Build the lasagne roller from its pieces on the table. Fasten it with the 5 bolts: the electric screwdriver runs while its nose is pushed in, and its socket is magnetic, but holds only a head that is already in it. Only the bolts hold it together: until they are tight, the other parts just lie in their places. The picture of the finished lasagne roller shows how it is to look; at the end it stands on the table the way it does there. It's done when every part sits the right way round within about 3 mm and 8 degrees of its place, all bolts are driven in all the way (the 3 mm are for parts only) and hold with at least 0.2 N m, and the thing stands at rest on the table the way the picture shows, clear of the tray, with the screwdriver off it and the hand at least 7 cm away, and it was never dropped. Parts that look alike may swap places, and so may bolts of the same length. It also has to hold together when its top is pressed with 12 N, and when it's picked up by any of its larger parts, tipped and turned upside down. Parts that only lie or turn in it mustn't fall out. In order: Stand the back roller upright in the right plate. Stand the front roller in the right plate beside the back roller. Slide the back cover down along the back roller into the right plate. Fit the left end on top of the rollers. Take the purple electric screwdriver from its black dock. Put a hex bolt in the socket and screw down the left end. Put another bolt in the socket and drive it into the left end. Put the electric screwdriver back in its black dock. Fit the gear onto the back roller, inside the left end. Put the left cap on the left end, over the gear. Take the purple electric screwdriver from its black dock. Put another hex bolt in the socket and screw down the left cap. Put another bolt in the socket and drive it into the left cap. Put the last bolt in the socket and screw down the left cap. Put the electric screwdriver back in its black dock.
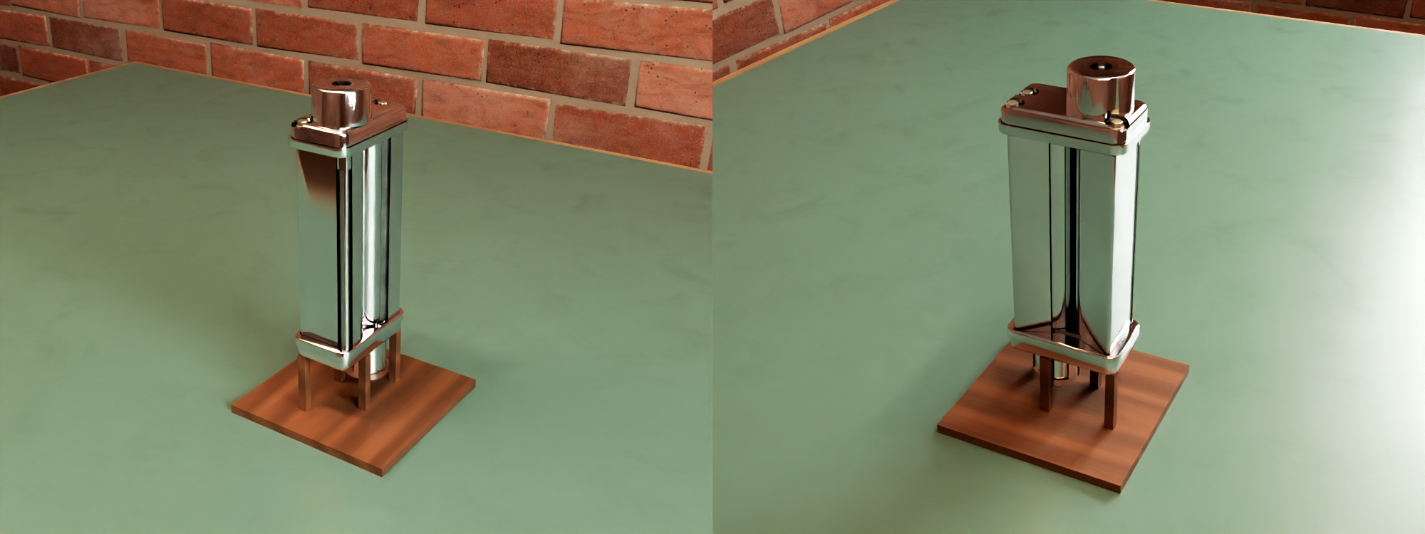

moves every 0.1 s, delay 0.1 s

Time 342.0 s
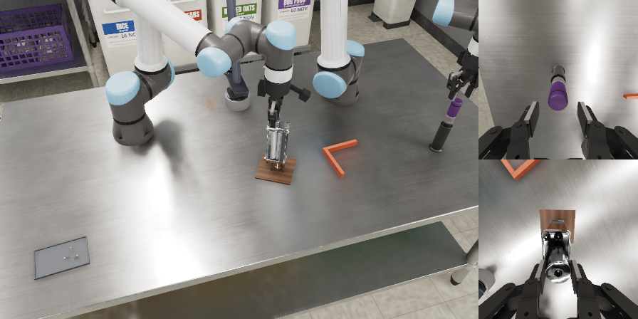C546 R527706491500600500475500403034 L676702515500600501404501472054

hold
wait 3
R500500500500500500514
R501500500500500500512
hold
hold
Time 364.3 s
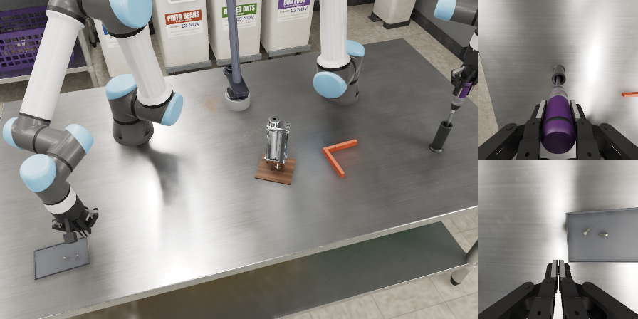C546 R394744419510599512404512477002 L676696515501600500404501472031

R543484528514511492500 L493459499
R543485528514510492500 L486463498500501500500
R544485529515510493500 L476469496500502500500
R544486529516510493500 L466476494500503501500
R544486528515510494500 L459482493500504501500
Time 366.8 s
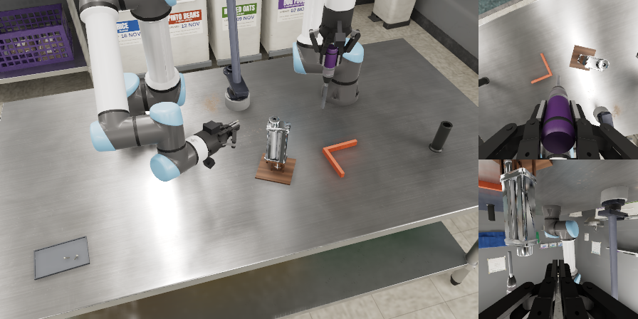C546 R497707485563518576423500564002 L560657497501600500400501506031

L449496490500504501500
L449497490500504501500
L450497491500505501500
L449497491500505502500
L449497491500504502500
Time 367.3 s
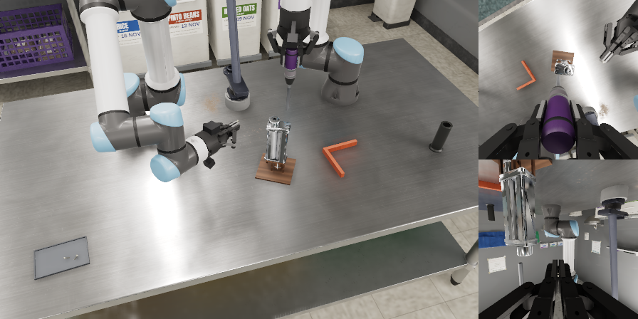C546 R497707485562518576423500563002 L533655492502600500401501515031

L450498491500504501500
L449500491499505500500
L453502491500504501500
L460505493500503501500
L469507494500503501500
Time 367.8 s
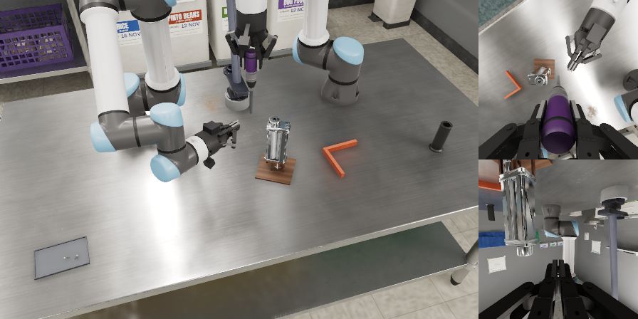C546 R497707485562518576423500563002 L507655488501600500403501523031

L479508496
L490507497
L496505499
hold
L500500500
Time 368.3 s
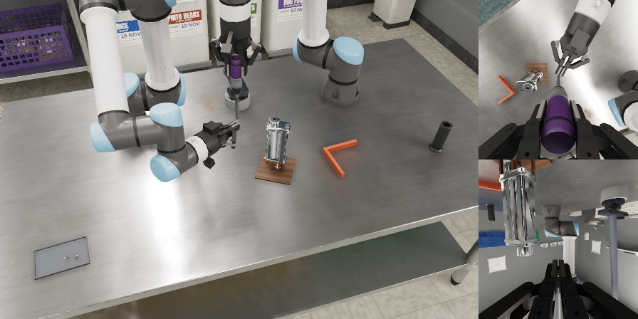C546 R497707485562518576423500563002 L499659487501600500403501525031

hold
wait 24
L500500500
L501501501
L501503502
L500504502
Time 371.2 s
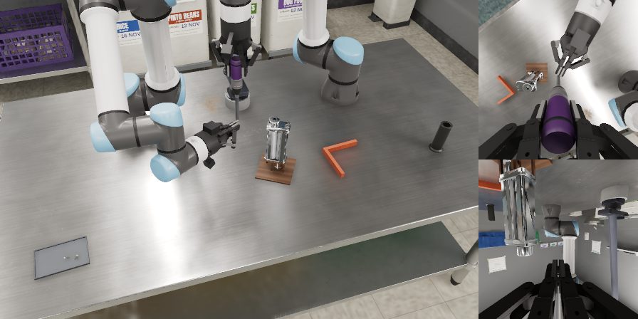C546 R497707485562518576423500563002 L499660487500600500403500525031

L500504502
L501504502
L501504501
L500504500
L500503500
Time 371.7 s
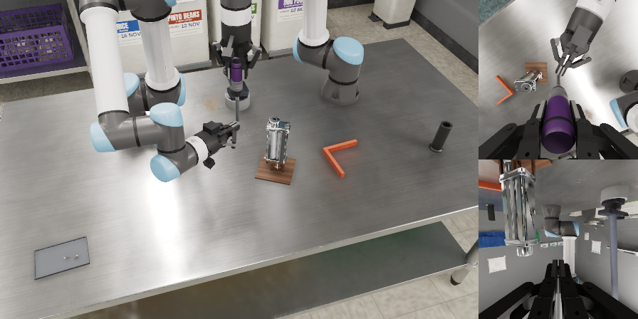C546 R497707485562518576423500563002 L499662488500600500403500525031

L500499500
hold
L500499500
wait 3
L500499500500499500500
L500500500500488500500
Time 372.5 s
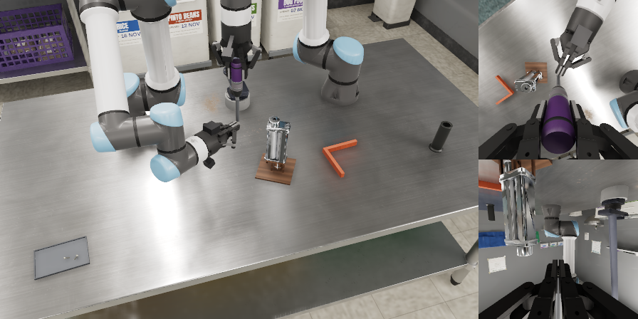C546 R497707485562518576423500563002 L499662488500600500403500525031

L500501500500475500500
L500501500500469500500
L500501500500468500500
L500501500500469500500
L500501500500468500500
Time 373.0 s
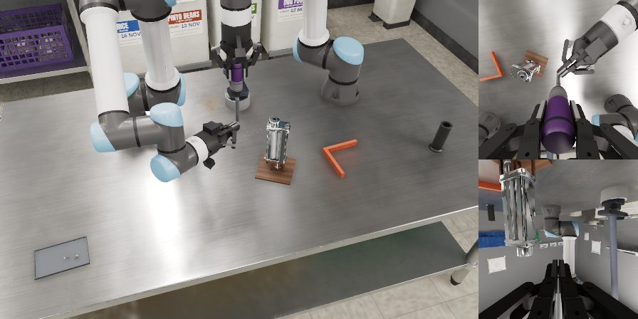C546 R497707485562518576423500563002 L499662488500600500402500482031

L500500500500468500500
L500500500500468500500
L500500500500468500500
L501500500500468500500
L501500500500468500500
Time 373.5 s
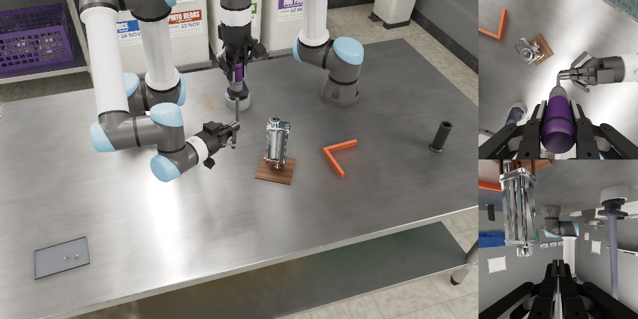C546 R497707485562518576423500563002 L499662488501600500430501429031

L500499500500469500500
L500499500500480499500
hold
L500499500500499500500
hold
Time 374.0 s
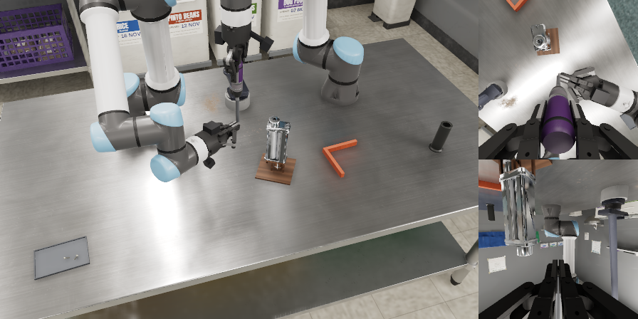C546 R497707485562518576423500563002 L499663488500600500465500406031

R500500500500500500514
R500500500500500500506
hold
hold
hold
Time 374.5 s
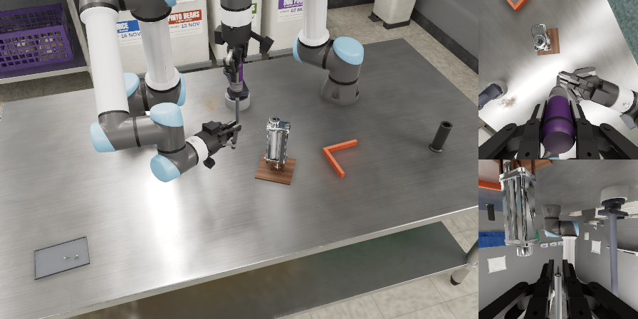C546 R497707485562518576423500563012 L499663488500600500465500406031

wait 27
R499500499
R498500497 L500496500
R495499494 L500493500
R491498489 L501488500500501500500
R487498485499500500497 L502486501500504500500
R481499481495499498506 L505487502500509500500
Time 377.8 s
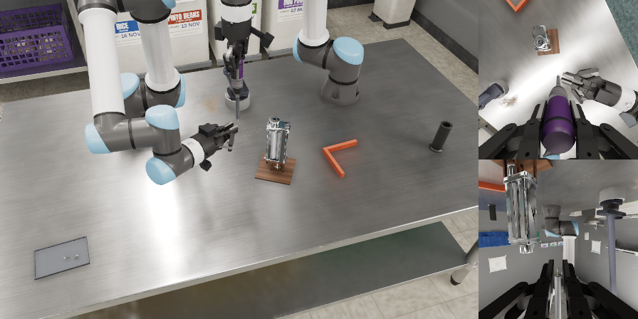C546 R494706482563518576423500564011 L499659488500600500464500407031

R476502478491498497500 L509489503500515499500
R470507476485496495500 L513494505500522499500
R465512475480494493500 L516498506500527500500
R461515474477492492500 L518501506500529500500
R459517473474491492500 L519502507500530500500
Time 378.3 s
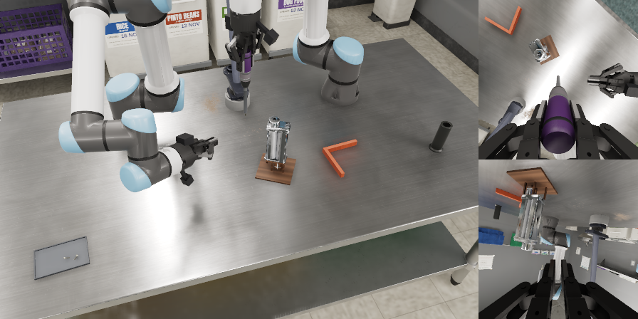C546 R478710469560531573420523556008 L506656490501600500432500427031

R459518473473489493500 L518502507500531500500
R460518474474488493500 L518501506500531500500
R460517474474487493500 L518502506500530500500
R459517473474485494500 L518502506500530500500
R459517473475484495500 L518502506500530499500
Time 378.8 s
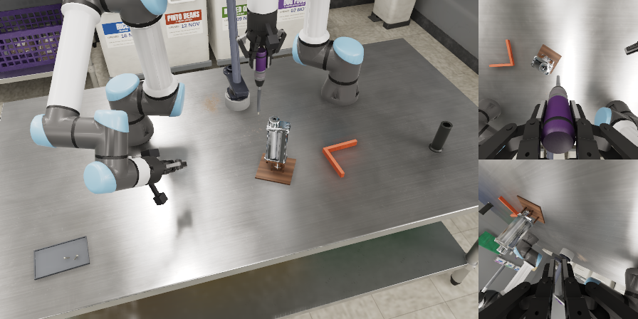C546 R456719455553556564418554519008 L516658494500600500403500477031

R458518472475483496500 L517502506500529499500
R458518473476482497500 L514502506500524500500
R458518473477481497500 L511504504500518500500
R458518472478480498500 L507503502500511500500
R458518472478480499500 L504502501500506499500
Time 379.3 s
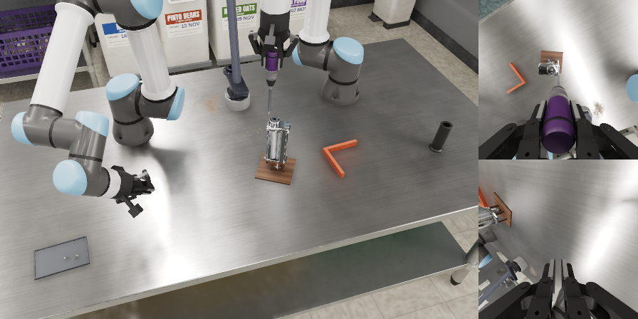C546 R433729440540577550426559468008 L524660496500600500402500521031

R458518472478479499500
R459518473479478500500
R459518473480477502500
R460517473481477503500
R459516472482476504500
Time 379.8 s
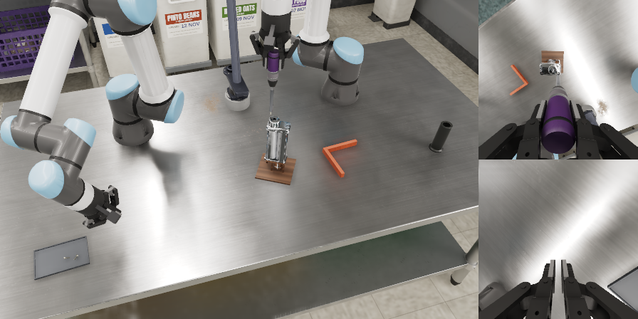C546 R410738425525592531450539423008 L524660496501600500403501524031

R459516472483475505500
R459517472483475506500
R460518472484476507500
R464516476487478507500
R470512480489482506500
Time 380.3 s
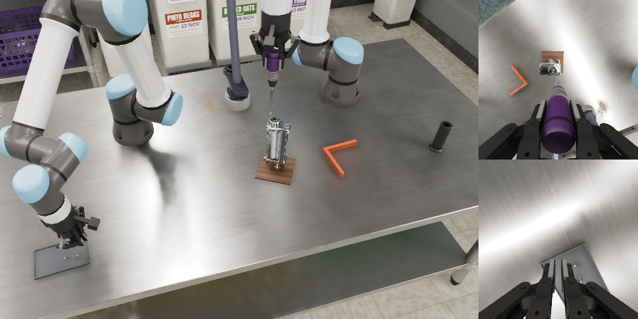C546 R388747410507599510488511401008 L524660496501600500403501524031

R478508486492487505500
R487505491495491504500
R494503496
hold
hold
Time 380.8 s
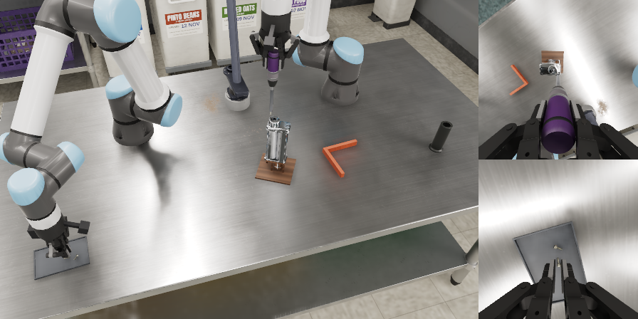C546 R379751405500600501506501400008 L524660496501600500403501524031

hold
hold
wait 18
R500502500
R500505500500501500500
R501506500500502500500
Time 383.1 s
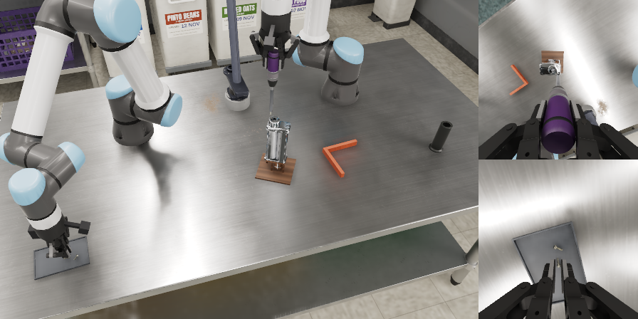C546 R379751405500600501505501400008 L524660496501600500403501524031

R501505500500502500500
R500505500499502500500
R500506500499502500500
R500506500
R500505500
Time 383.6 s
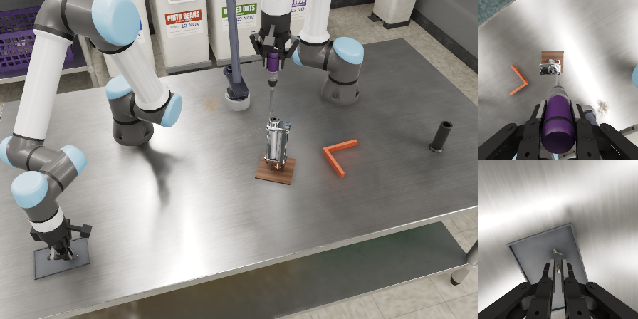C546 R380754405500600500502500400008 L524660496501600500403501524031

R500503500
R500502500
R500502500
R500502500
R500502501
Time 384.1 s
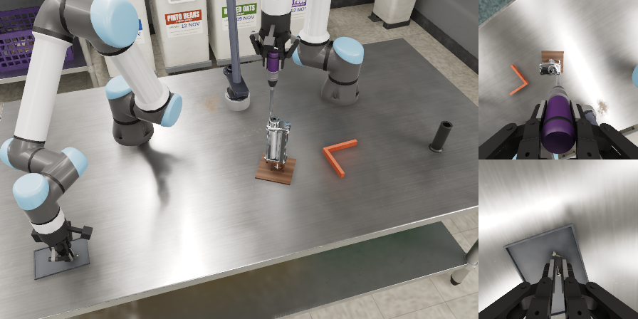C546 R379756405500600500502500400008 L524660496501600500403501524031

R500502501
R500500500
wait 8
R500501500
hold
R500501500500500500495
hold
R500501501500500500494
R500501501
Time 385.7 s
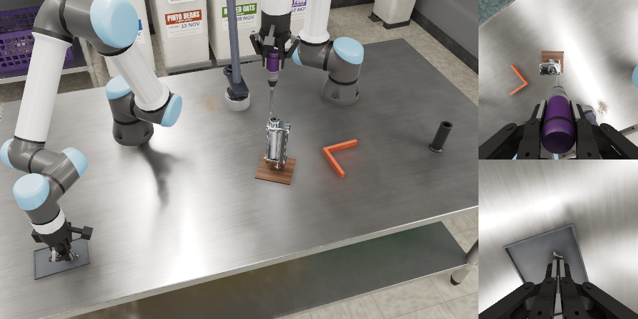C546 R379756405500600500502500400001 L524660496501600500403501524031

hold
hold
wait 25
L500501500
L500503500
L499505500
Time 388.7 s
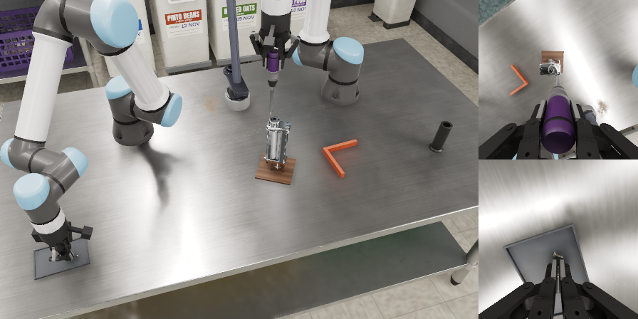C546 R379756405500600500502500400002 L524660496501600500403501524031

L499505500
L500505500
L500505500
L500505500
L500504500
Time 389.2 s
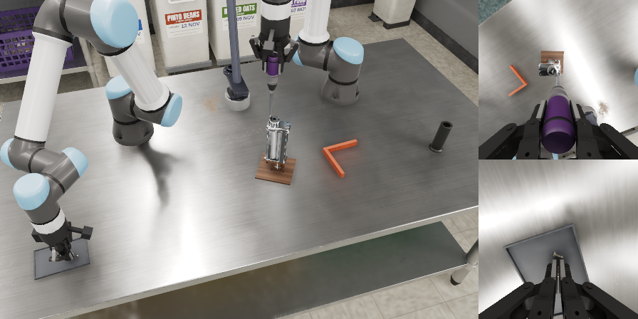C546 R379756405500600500502500400002 L524664496501600500403501524031

L500504500
L500505500
L500505500
L500504500
L500504500
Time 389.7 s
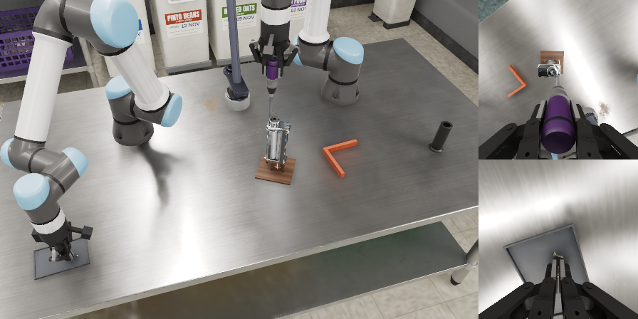C546 R379756405500600500502500400002 L524667496501600500403501524031

L500505500
L500505500
L500504500
R500500500 L500499500
hold
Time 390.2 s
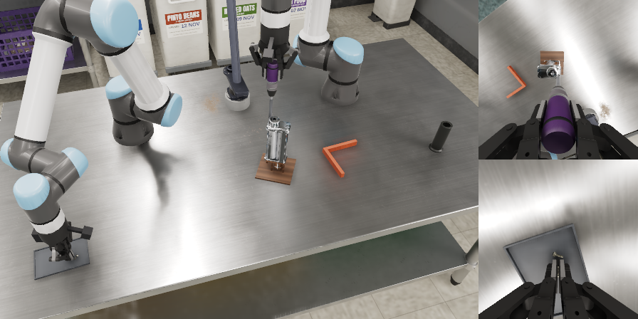C546 R379756405500600500502500400002 L524669496501600500403501524031

hold
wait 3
L500500500
L500502500
L500504500
L500504500
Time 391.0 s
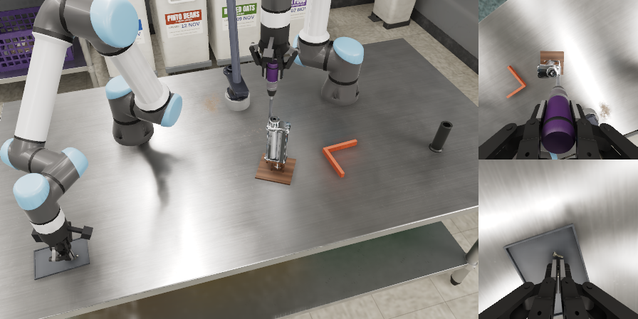C546 R379756405500600500502500400002 L524668496501600500403501524031

L500504500
hold
L500504500
L500504500
L500504500
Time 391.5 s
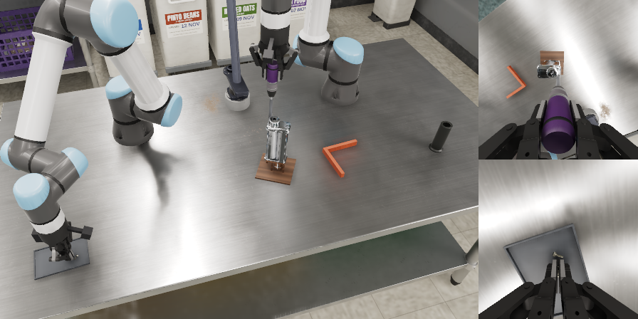C546 R379756405500600500502500400002 L524669496501600500403501524031

L500504500
L500505500
hold
hold
hold
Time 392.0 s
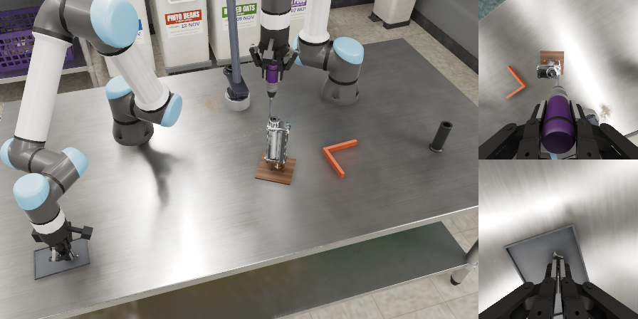C546 R379756405500600500502500400002 L524670496501600500403501524031

hold
L500505500
hold
hold
hold
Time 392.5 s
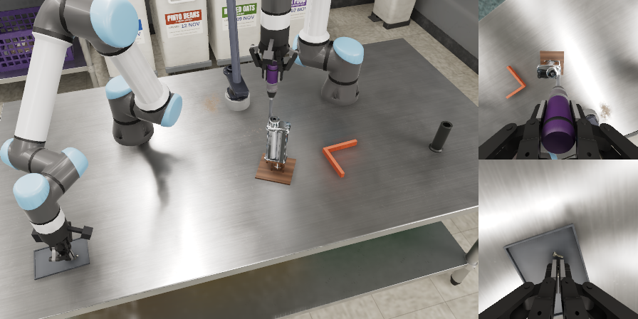C546 R379756405500600500502500400002 L524670496501600500403501524031

hold
L500505500
hold
hold
hold
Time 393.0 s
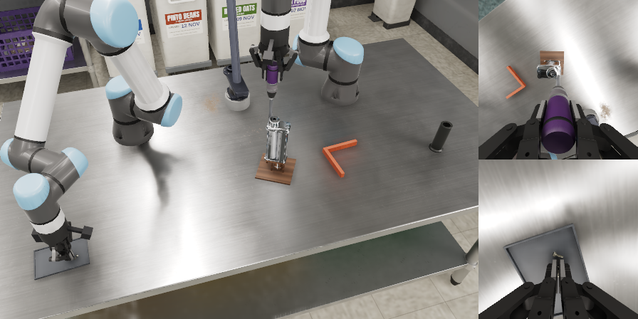C546 R379756405500600500502500400002 L524670496501600500403501524031

hold
L500505500
hold
hold
hold
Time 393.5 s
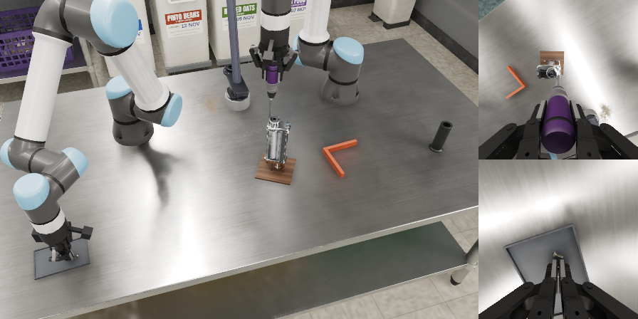C546 R379756405500600500502500400002 L524670496501600500403501524031

hold
L500505500
hold
hold
hold
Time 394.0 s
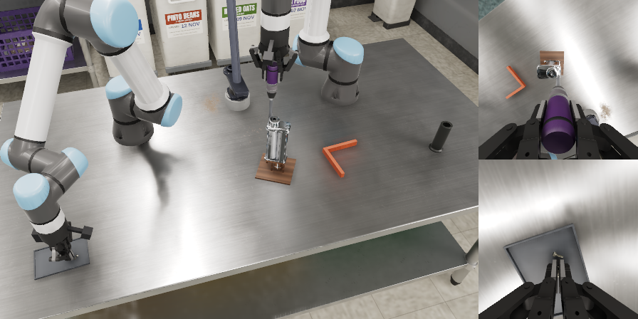C546 R379756405500600500502500400002 L524670496501600500403501524031

hold
L500505500
hold
hold
hold
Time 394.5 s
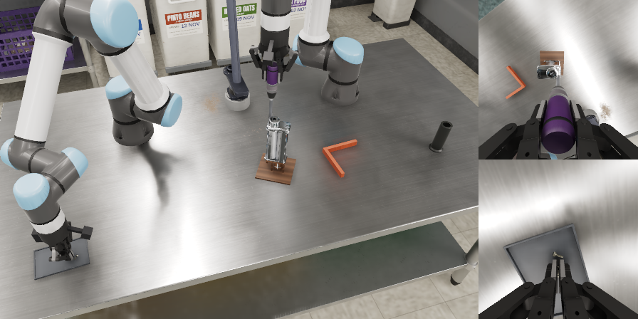C546 R379756405500600500502500400002 L524671496501600500403501524031

L500505500
hold
hold
hold
hold
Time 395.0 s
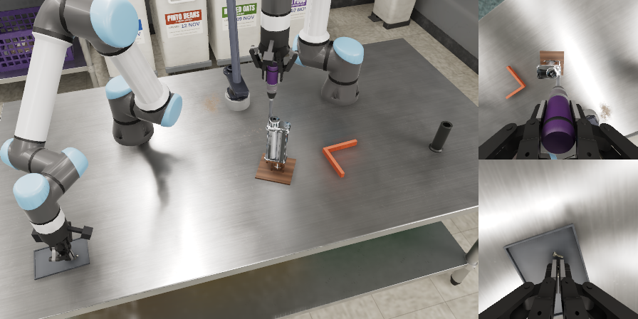C546 R379756405500600500502500400002 L524671496501600500403501524031

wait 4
R500499500
R500496500 L500503500
R501492501 L500501500
R502488502501501500500 L500498500
R507485505502504499500 L500493500
R514483510504508497500 L500486501
